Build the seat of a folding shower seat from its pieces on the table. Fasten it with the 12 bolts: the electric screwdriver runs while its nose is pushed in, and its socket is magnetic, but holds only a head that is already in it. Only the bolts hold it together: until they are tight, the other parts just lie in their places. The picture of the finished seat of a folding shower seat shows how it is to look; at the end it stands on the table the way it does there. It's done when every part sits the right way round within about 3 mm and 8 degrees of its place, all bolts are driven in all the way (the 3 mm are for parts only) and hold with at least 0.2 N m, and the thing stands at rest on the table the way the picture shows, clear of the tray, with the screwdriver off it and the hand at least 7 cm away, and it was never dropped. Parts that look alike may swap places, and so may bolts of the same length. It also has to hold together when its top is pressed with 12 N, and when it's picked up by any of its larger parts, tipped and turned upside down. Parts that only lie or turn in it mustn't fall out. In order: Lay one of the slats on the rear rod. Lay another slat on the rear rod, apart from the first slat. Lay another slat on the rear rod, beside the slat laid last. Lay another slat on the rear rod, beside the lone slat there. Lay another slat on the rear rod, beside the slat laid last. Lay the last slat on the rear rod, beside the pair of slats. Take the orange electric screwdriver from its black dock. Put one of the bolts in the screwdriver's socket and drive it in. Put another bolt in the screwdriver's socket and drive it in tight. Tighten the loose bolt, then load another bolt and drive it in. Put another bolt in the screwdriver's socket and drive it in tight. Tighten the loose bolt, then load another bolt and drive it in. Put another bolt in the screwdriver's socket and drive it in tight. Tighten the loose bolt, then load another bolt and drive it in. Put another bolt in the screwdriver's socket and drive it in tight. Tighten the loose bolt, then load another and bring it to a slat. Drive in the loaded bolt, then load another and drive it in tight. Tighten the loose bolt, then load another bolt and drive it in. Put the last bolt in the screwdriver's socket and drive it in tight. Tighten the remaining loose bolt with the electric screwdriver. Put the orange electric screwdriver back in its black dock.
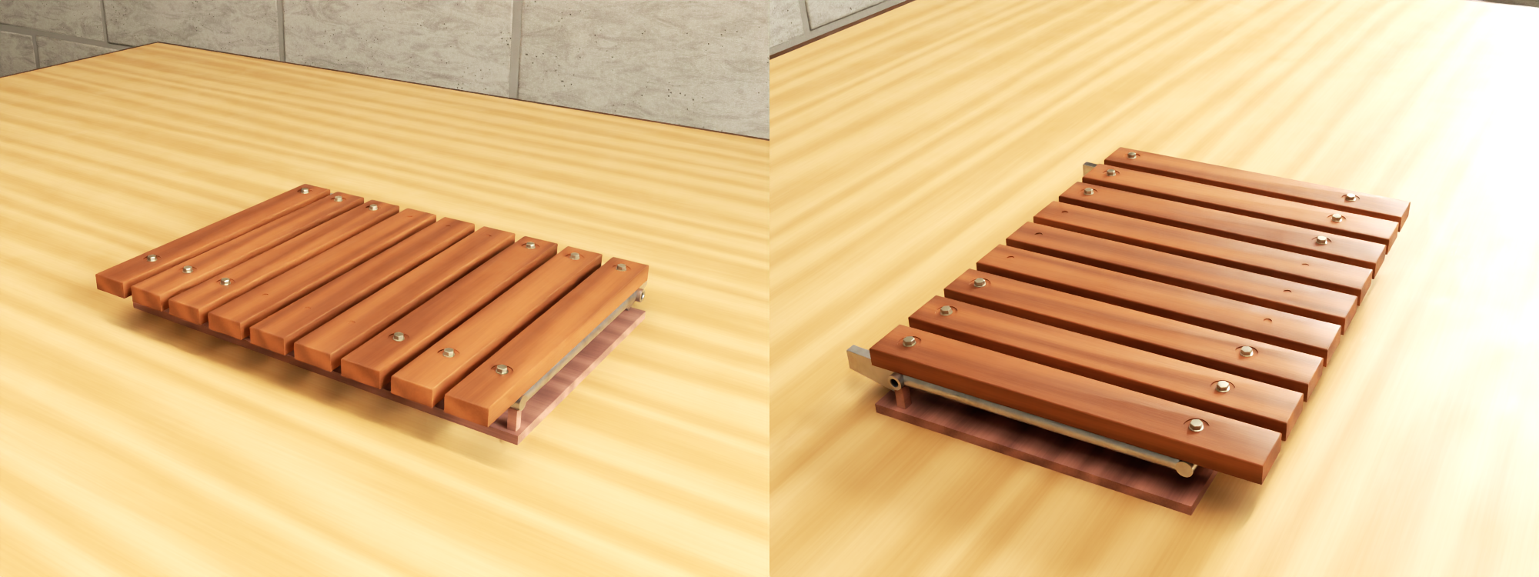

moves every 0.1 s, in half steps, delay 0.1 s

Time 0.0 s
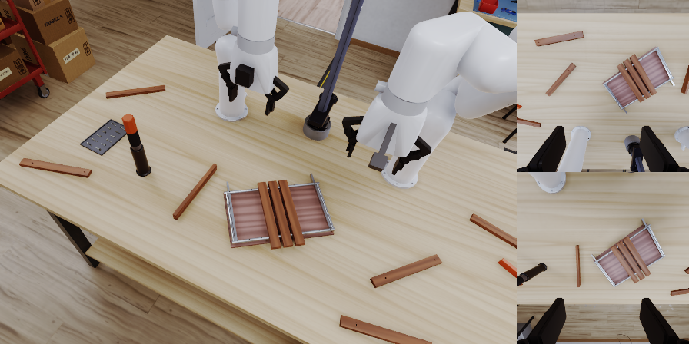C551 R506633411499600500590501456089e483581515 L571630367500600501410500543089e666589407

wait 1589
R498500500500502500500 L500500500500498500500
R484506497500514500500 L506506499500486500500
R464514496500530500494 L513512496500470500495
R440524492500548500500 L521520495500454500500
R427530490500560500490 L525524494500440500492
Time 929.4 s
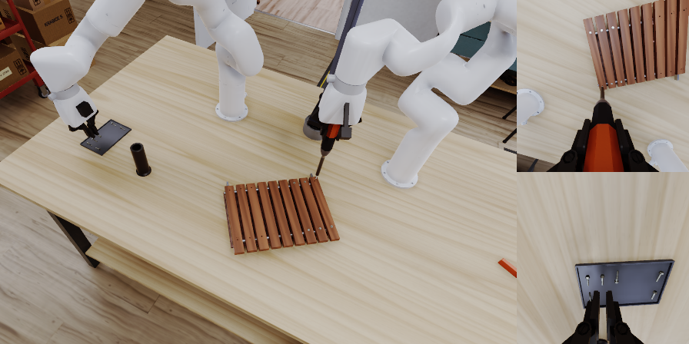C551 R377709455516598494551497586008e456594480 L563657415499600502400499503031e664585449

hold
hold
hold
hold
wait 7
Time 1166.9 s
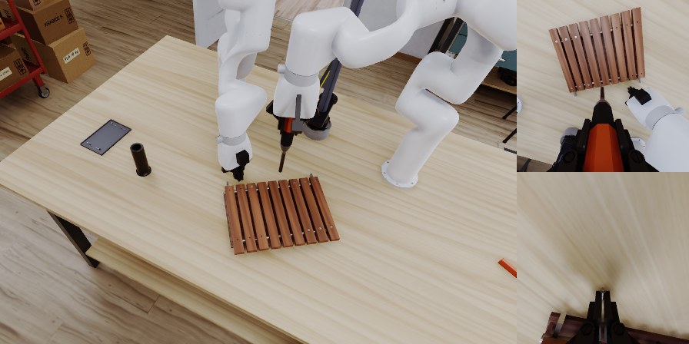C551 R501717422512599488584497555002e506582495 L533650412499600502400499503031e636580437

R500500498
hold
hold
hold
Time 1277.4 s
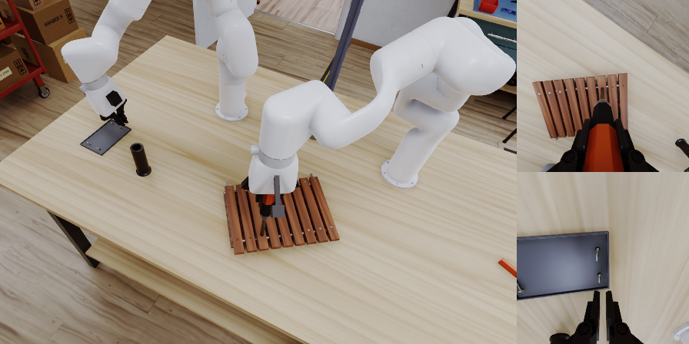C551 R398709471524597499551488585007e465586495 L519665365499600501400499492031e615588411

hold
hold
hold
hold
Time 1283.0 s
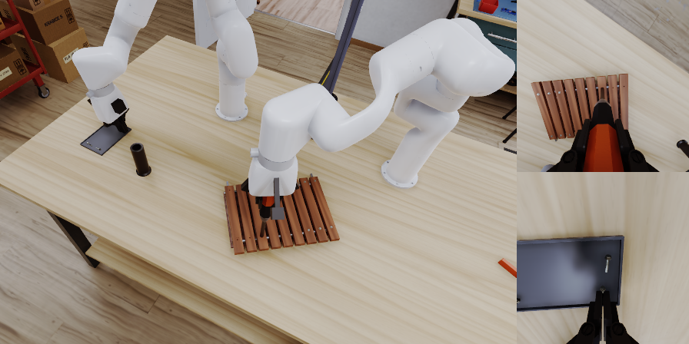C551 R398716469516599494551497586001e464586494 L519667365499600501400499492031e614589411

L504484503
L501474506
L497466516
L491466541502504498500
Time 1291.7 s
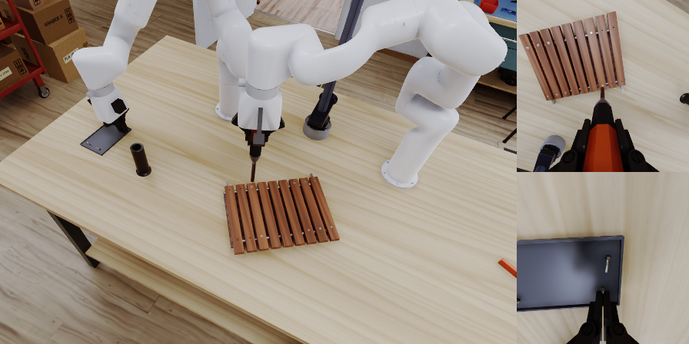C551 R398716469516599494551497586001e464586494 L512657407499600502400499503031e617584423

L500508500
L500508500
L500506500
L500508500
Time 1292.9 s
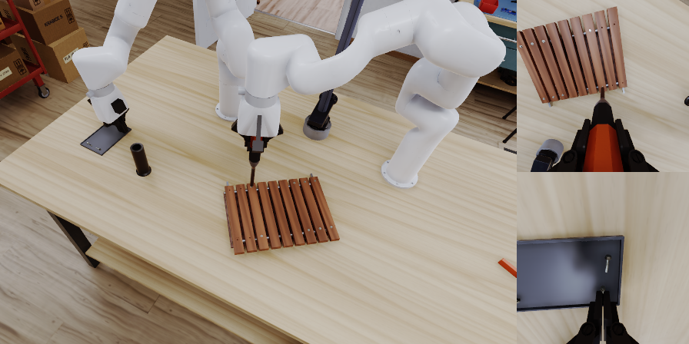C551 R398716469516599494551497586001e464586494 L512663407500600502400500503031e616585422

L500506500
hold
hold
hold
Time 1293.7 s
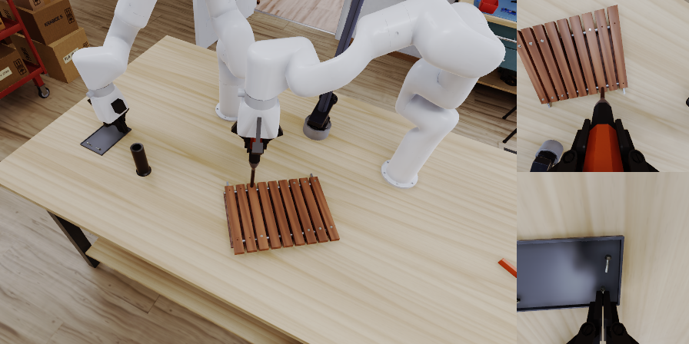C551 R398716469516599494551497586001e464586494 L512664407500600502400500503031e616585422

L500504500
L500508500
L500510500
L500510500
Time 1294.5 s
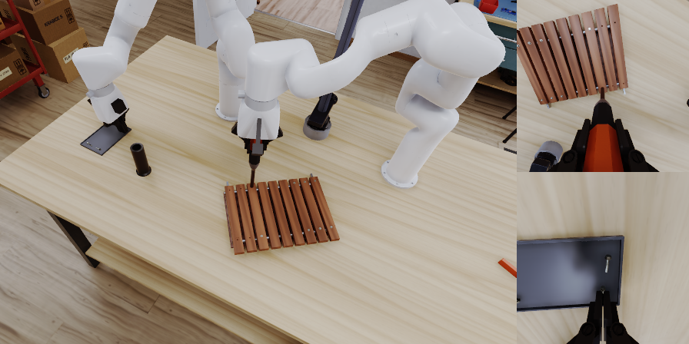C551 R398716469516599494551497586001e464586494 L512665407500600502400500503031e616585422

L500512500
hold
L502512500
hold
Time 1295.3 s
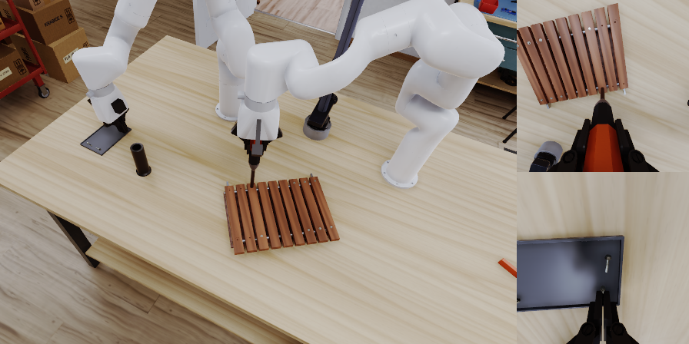C551 R398716469516599494551497586001e464586494 L512666407500600502400500503031e616585422

L502512500
L502512500
hold
hold
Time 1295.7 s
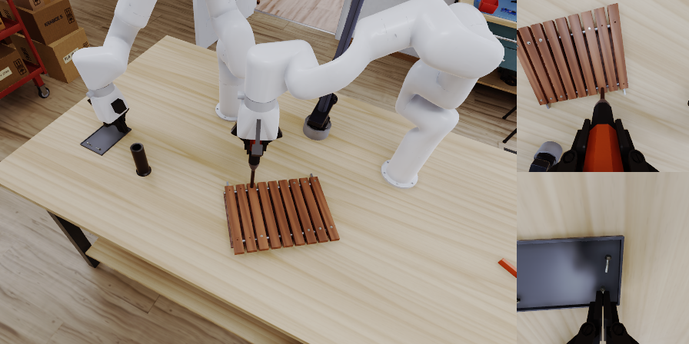C551 R398716469516599494551497586001e464586494 L512666407500600502400500503031e616585422

L502512500
L502514500
hold
hold
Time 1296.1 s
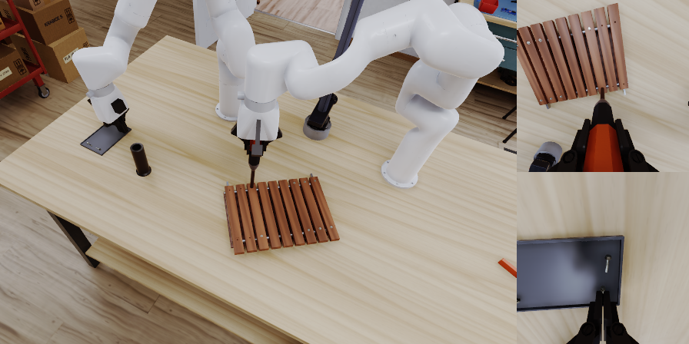C551 R398716469516599494551497586001e464586494 L512666407500600502400500503031e616585421

hold
L502514500
hold
hold
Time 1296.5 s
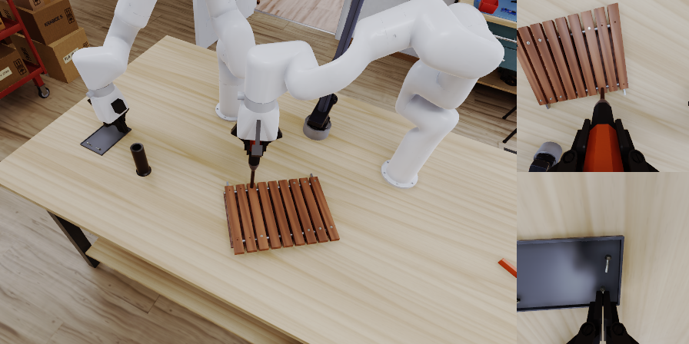C551 R398716469516599494551497586001e464586494 L512666407500600502400500503031e616585421

hold
hold
hold
hold
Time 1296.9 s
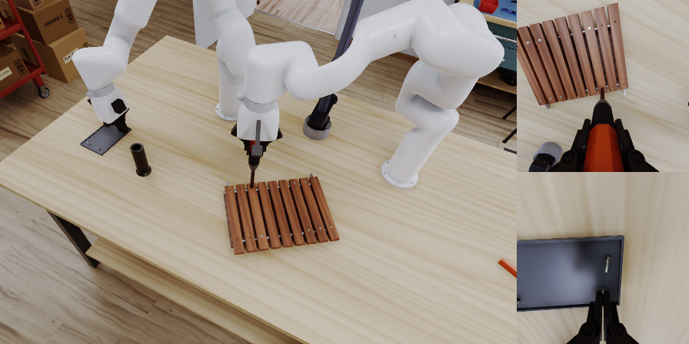C551 R398716469516599494551497586001e464586494 L512667407500600502400500502031e616585421

hold
hold
hold
hold
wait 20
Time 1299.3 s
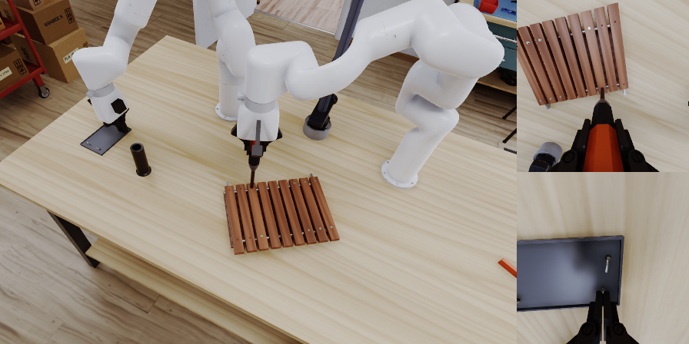C551 R398716469516599494551497586001e464586494 L512667407500600502400500503031e616585421

hold
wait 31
R500490500 L502504500
R500468500 L500490498
R506454501496494499500 L498476502
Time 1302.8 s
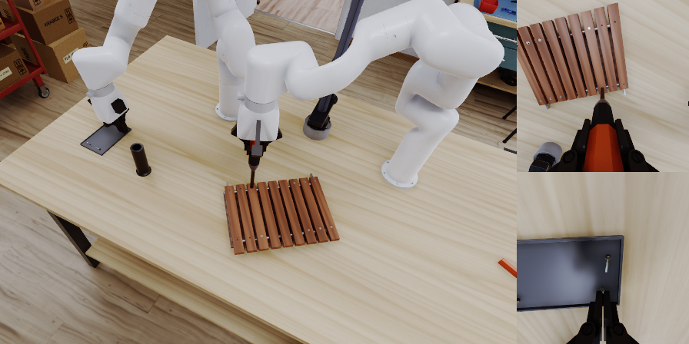C551 R398715469516599494551497586001e466585495 L512666407500600502400500503031e616585422

R522458502490482496500 L492470509
R546476502481462491500 L479456527
R565486499471442489500 L464458547e474512488
R579496501463430488500 L451458563
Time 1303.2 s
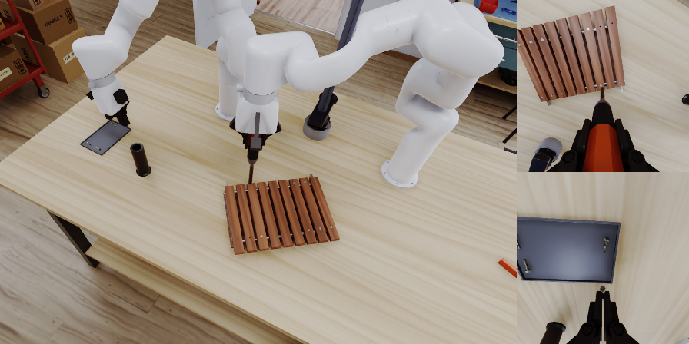C551 R404707469521597488533504594001e473582499 L509660410500600502400499503031e614586421

R583494501460428487500 L442452570
R583494499457428489500 L439452575
R585496498453428492500 L439454573
R583498499450432494500 L450462561
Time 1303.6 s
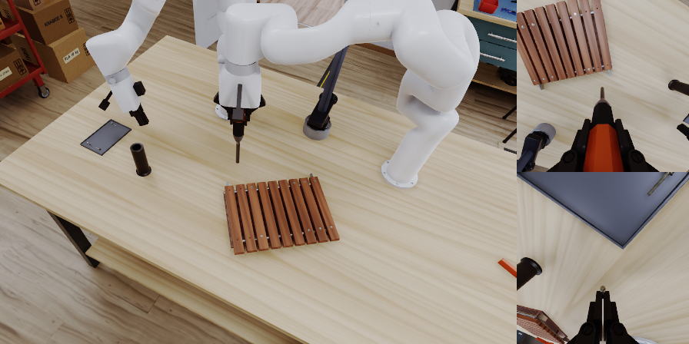C551 R422706470538589476483532593001e478581501 L497650425500600502400500503031e601593420

R581496501448434496500 L462472544
R582496497443434499500 L475490530
R577496488443438501500 L488508514
R572496479441442502500 L495516503
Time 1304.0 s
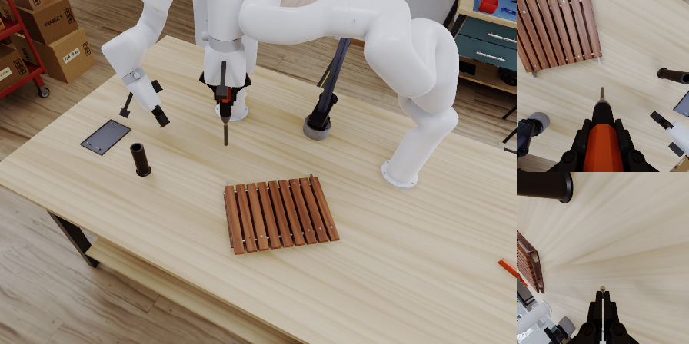C551 R439705470554577466446562557001e480581503 L489647433500600502400500503031e594597422

R572496469437442504500
R569496461432446507500
R565494452430450509500
R566494446430454509500
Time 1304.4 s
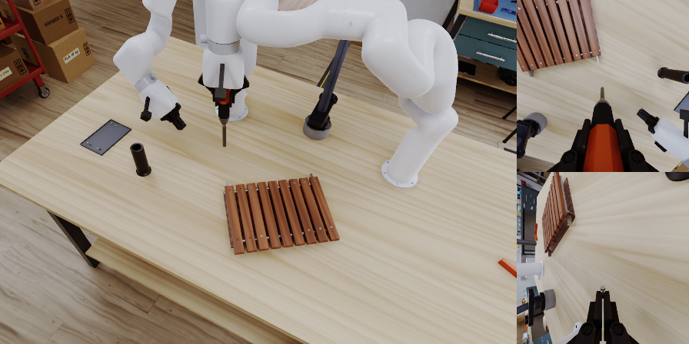C551 R454704463567562458431573498001e476581501 L489648434499600502400499503031e595597422

R564494442427458512500
R566496442423462514500
R564496444422466516500e458514483
R562494445422468516500
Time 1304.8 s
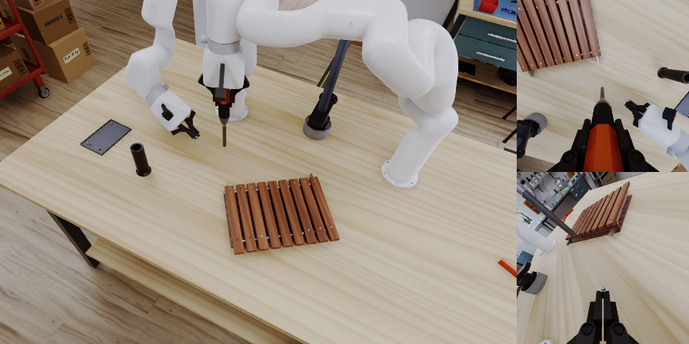C551 R467703451576543452435550443001e469584497 L489648433499600502400499503031e595597422

R560490445422472516500
R557492449433476513500
R547496459454486509500
R542498466475492504500
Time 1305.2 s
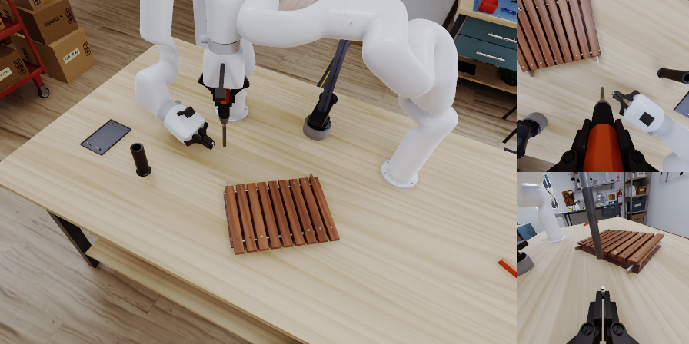C551 R480702440583526450447507416001e462587492 L489648433499600502400499503031e595597422

R537498474
R527500482
R511500494
hold
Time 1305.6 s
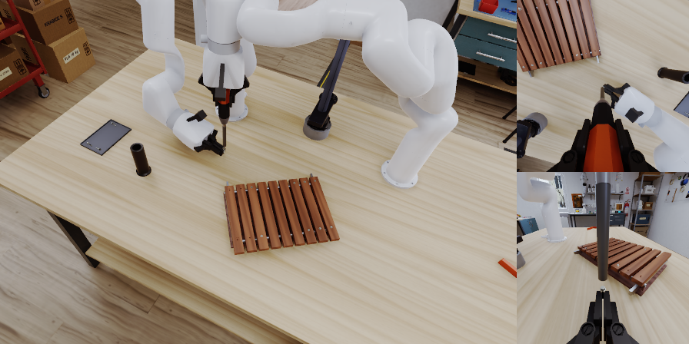C551 R486702436584523450448501414001e463587491 L489648433500600502400499503031e595597422

hold
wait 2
R500500500498500500500
hold
R500500500500500500500
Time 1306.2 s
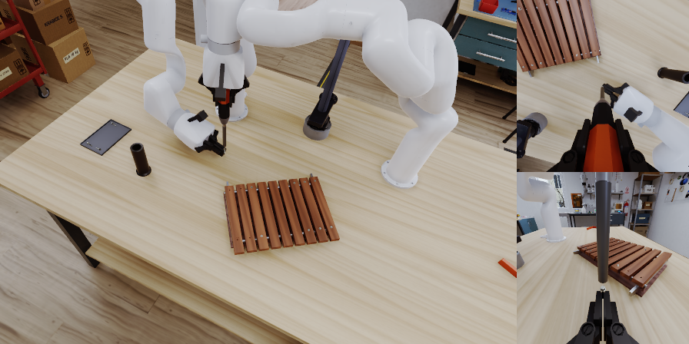C551 R487702436583522450448500414001e462588491 L489648433500600502400499503031e595597422

hold
hold
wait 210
L500500500
L500504500
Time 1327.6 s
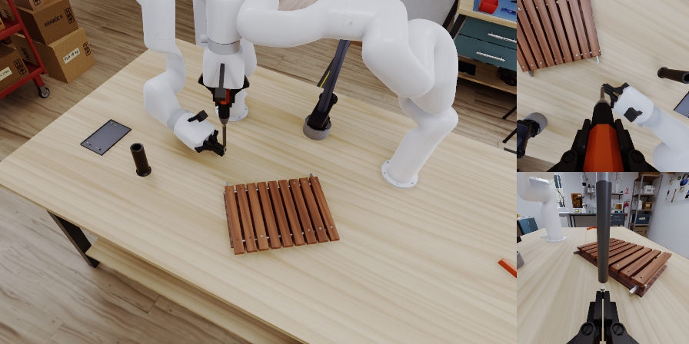C551 R487702436583523450448501414001e463587491 L489649433499600502400499503031e595597422

L502508500
L500510500
L500508500
L500508500
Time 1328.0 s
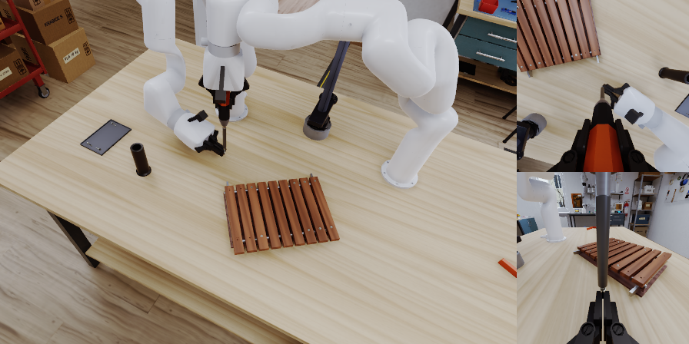C551 R487702436583523450448501414001e463587491 L489651434499600502400499503031e595597422

L500506500
L500500500
hold
hold
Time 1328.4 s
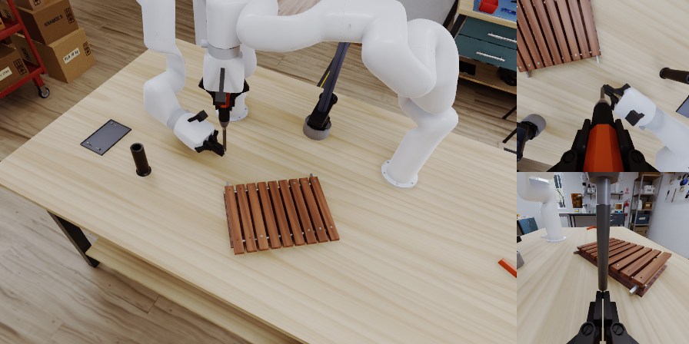C551 R487702436583523450448501414001e463587491 L489652434499600502400499503031e595597422

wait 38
L500502500
L500506500
L500512500
L502516500
L502516500
hold
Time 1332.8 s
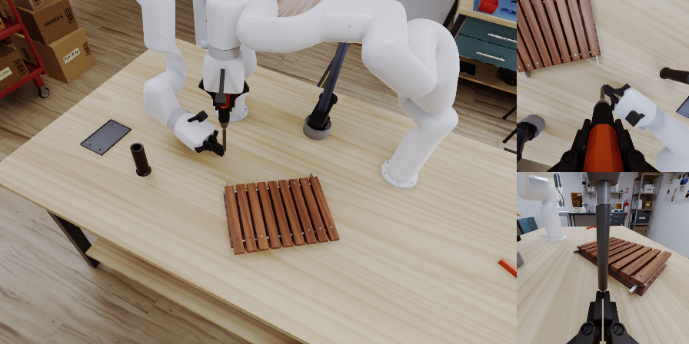C551 R486702436583523450448501414002e463587491 L489653434499600501400499503031e596597422

L500512500
hold
L500502500
L500496502
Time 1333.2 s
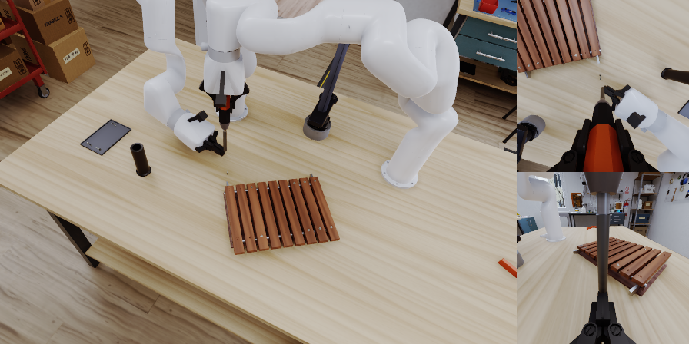C551 R486702436583523450448501414000e463587491 L490654433500600501400500503031e595597421

L500496502
R500500500
hold
L500498500
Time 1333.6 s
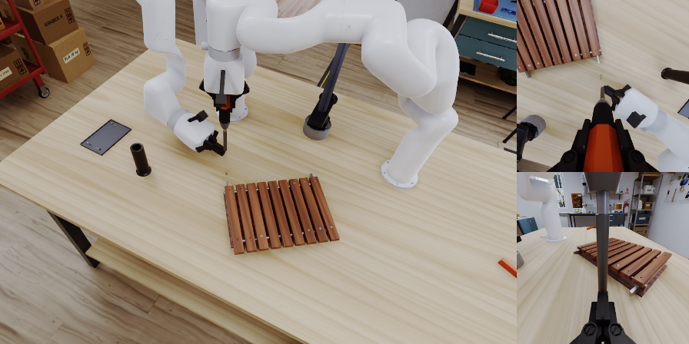C551 R487702436583523450448501414000e462587491 L490653434500600501400500503031e595597422

hold
hold
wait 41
L500494500
L500498500
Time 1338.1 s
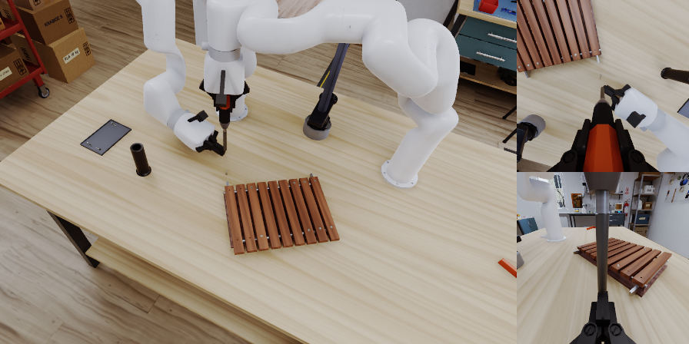C551 R487702436583523450448501414000e462587491 L490653434500600502400500503031e596596421

hold
hold
hold
hold
hold
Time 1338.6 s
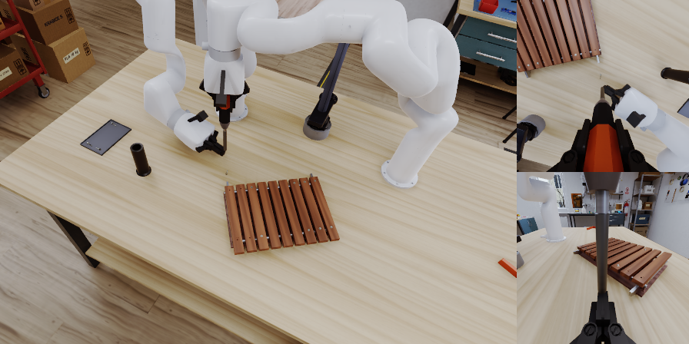C551 R487702436583523450448501414000e462587491 L490653434500600502400500503031e596596421

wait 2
L500492500
L498484500
L498478500
L500480500
L500480500
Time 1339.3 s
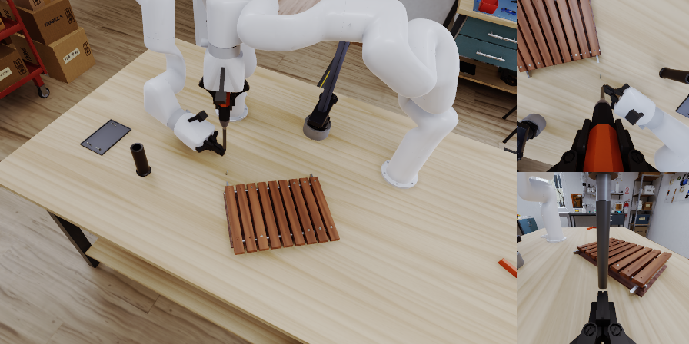C551 R487702436583523450448501414000e462587491 L489650434499600502400499503031e595597422

L498480500
L498480500
L500484500
L500486502
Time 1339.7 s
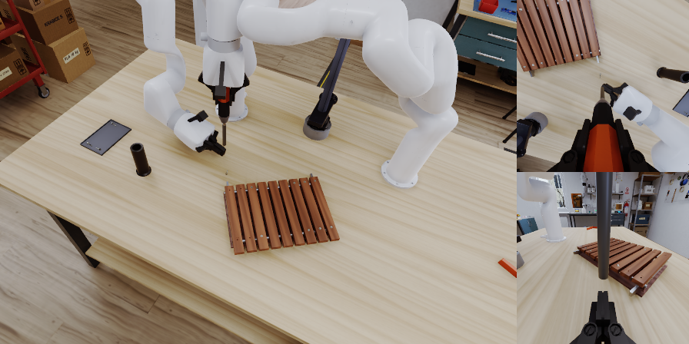C551 R487702436583523450448501414000e462587491 L489647433500600502400500503031e594597422

hold
hold
hold
hold
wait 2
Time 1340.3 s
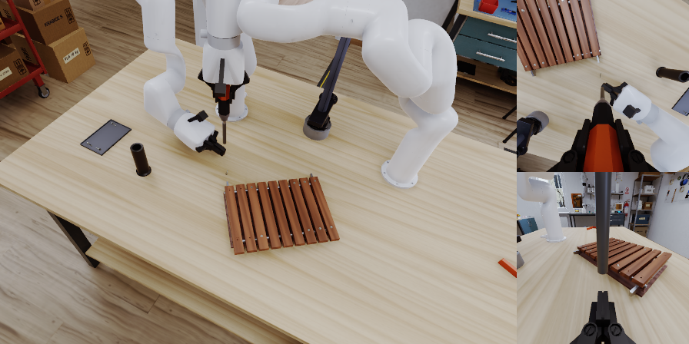C551 R487702436583523450448501414000e462587491 L489645434500600502400499503031e594598423

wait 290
R500494500 L505498497
R502474500 L522500487
R502460498508502503500 L543502475
R505468497529506511500 L564504466
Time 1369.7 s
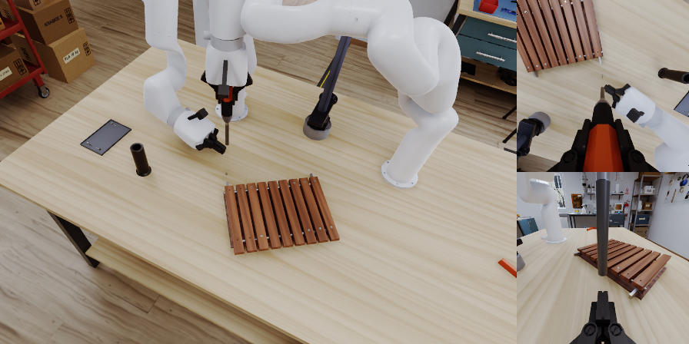C551 R487697436583524450448502415000e469584493 L494646431499600501400499503031e599594422

R507486495548512518514 L583506461
R510502491565518523507 L592506456
R510512491572522528508 L593506454
R508514491574526532500 L593506454
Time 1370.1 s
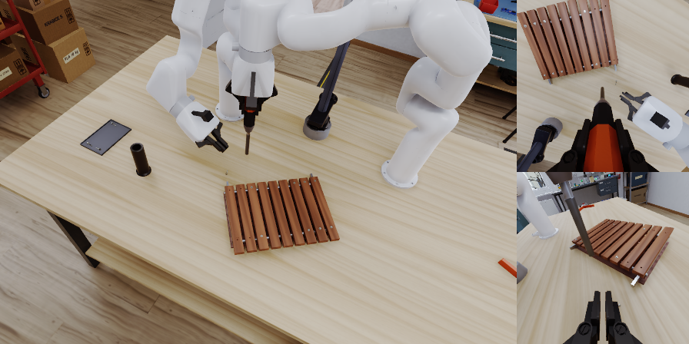C551 R488697434571557459436527428005e498580503 L512648423499600502400499503031e619583426

R507514493571532536500 L590504456
R507512493567538537500e600528547 L582506457
R507510493564540541503 L571508461
R505508493562542545500 L553506472
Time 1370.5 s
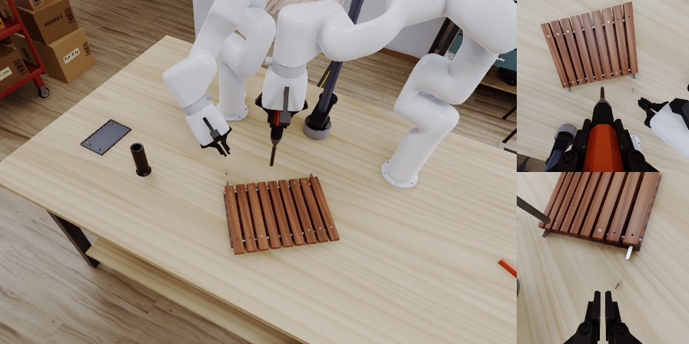C551 R490699433543588481413535464008e518584513 L529650414499600502400499503031e634580437

R507510493557544546500e555524497 L535502483
R508508491552546551500 L517500493
R507512493547544548500
R505522493532532538500e526512452 L500498500
